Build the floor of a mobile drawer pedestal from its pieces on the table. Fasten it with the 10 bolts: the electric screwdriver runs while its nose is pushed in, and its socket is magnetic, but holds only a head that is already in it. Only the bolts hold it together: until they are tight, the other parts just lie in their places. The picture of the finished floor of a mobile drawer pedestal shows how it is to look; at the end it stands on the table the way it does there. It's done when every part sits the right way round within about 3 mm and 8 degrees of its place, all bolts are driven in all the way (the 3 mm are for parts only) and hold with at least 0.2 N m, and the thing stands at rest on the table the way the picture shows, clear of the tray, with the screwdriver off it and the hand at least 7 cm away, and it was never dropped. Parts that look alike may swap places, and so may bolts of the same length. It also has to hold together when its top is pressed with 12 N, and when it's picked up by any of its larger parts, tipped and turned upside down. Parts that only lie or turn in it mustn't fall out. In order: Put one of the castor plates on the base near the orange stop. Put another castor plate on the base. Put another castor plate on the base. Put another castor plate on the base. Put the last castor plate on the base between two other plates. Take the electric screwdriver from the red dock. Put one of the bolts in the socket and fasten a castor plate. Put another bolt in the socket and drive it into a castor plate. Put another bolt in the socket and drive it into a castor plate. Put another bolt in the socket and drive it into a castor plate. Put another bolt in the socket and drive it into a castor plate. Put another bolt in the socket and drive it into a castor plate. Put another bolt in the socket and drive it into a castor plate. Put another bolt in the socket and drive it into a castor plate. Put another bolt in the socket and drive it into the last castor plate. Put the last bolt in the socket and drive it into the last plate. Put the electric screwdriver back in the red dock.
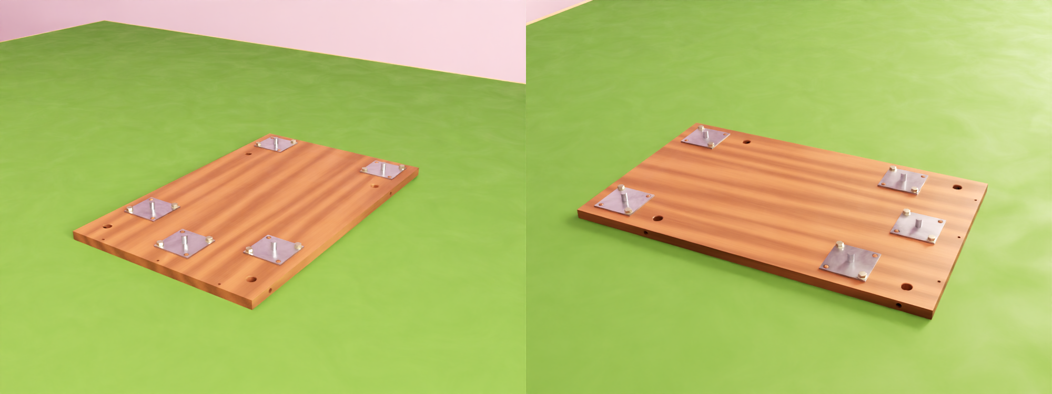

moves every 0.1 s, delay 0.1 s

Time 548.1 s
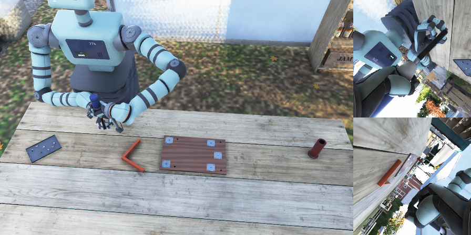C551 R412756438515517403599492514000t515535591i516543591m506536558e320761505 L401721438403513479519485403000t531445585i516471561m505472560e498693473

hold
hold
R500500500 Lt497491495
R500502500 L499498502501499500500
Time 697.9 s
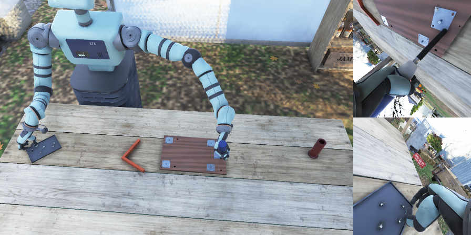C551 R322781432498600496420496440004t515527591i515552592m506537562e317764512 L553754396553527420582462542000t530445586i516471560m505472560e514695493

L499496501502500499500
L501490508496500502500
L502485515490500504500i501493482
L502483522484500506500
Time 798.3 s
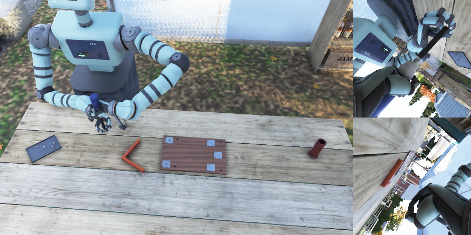C551 R410761437514519403598482510000t514534590i516542591m506536558e320765510 L401720436408507462537487408000t531445585i517471560m504472560e501687476

hold
hold
Lm501491488
hold
hold
hold
Lt497492495
Lm500491488
hold
hold
Lm499491487
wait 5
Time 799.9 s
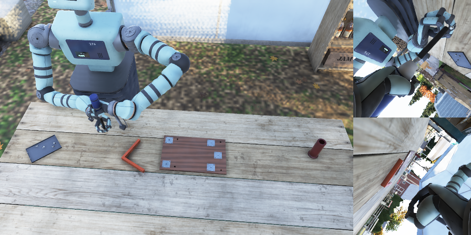C551 R410761437514519403598482510000t514534590i516542591m506536558e320765510 L401720436408507462537487408000t531445585i516471560m505472560e501687476

hold
hold
hold
hold
Lt498493495
hold
Lm500491488
hold
hold
hold
hold
hold
hold
hold
Lm501491488
hold
hold
hold
hold
hold
Lm500491487
hold
hold
Lm499491487
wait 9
Lm500491488
hold
hold
Lt498492496
hold
hold
Lm501491487
hold
R499498501500500499500
R501496502501501498500
R503494504501501496500
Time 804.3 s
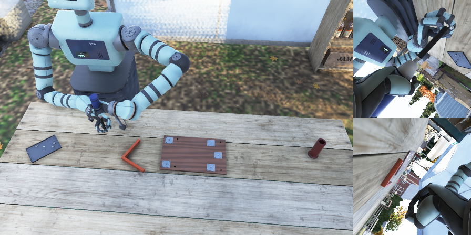C551 R410760437513519403598481510000t514534590i516542591m506536558e320765511 L401720436408507462537487408000t531446586i516471560m505472560e501687476

R504494504501501496500
R503494503500501497500
R501495502500500498500 Lm500491488
R500496502 Lt497491494
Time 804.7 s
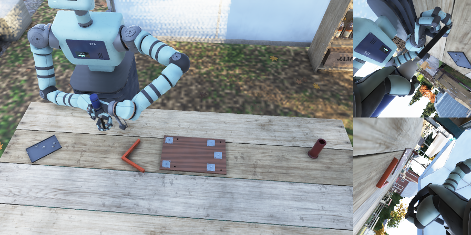C551 R412759438513519403597476508000t514534590i516542591m506536558e323766513 L401720436408507462537487408000t531446586i516471560m505472560e501687476

R499496501
R499496501 Lm499491487
R499497501
hold
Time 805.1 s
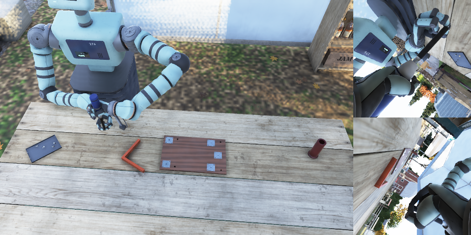C551 R412758438514520403597476509000t514534590i516542591m506536558e323766512 L401720436408507462537487408000t530445586i516471560m505472560e501687476

R500498501
R501498501
R500498502
hold
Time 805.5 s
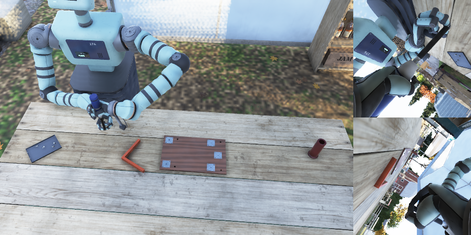C551 R412758438514519403597476509000t514534590i516542591m506536558e324766512 L401720436408507462537487408000t530445586i516471560m504472560e501687476

R499498502 L499498502
R498498502
R497499502 Lt498492494
R497498501 Lm500491488
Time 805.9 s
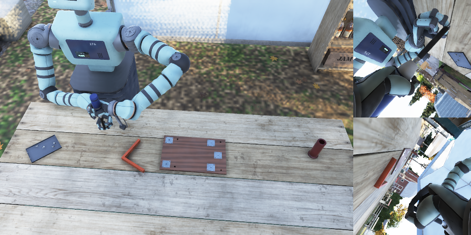C551 R412758438514519403597476509000t514534590i516542591m506536558e323766512 L401720436408507462537487408000t530445586i516471560m504472560e501687477

R498498500
R498498499 Lt498492494
hold
R499497500 Lm501491488
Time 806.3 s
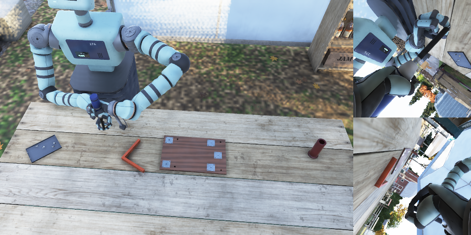C551 R411758438514520403597476509000t514534590i516542591m506536558e323766512 L401720436408506462537487408000t530445585i516471560m504472560e501687476

R500497500
R501498500
R500498501 Lt498493496
R499497502
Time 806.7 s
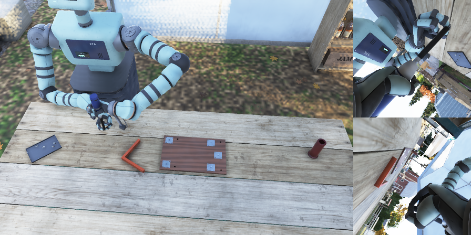C551 R412757437514519403597476509000t514534590i516542591m506536558e323766512 L401720436408506462537487408000t530445585i516471560m505472560e501687476

R499497502
R499498502
R500500501
R500502501 Lm500491488
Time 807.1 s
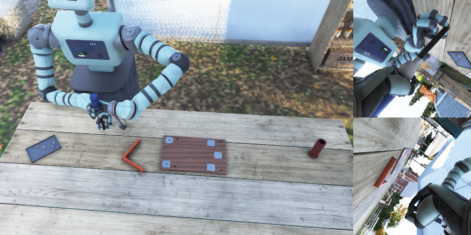C551 R412757438514519403597476509000t514534590i516542591m506536558e323766512 L401720436408507462537487408000t531445585i516471560m505472560e501687476

R499503501
R498504501
R494505499
R491504497 Lm499491487
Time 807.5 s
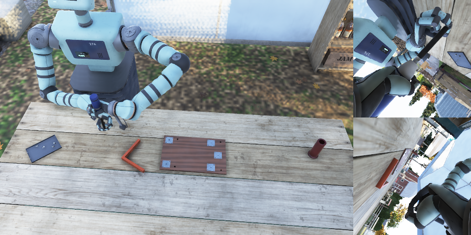C551 R411759438514519403597476509000t514534590i516542591m506536558e323766513 L401720436408507462537487408000t531445585i516471560m505472560e501687476

R494502498
R502497502
hold
hold
